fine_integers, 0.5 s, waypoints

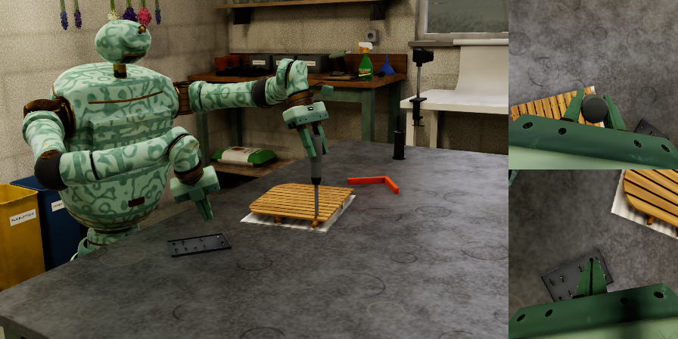R 581 -62 830, -4 38 -93, 63 73 27, 2. L 743 179 969, 42 -4 -90, -10 -100 0, 34. Base. Camera 1631 -921 1314, -69 68 -26, 71 71 -4
58068,-6178,82996,-9666,-27643,-5185,153,74334,17864,96944,30450,-1489,6805,3400,0,0,0

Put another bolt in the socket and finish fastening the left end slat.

59633,333,85049,-12538,-19678,-10004,0,74413,17957,96237,30444,-1484,6699,2404,1,-5,0
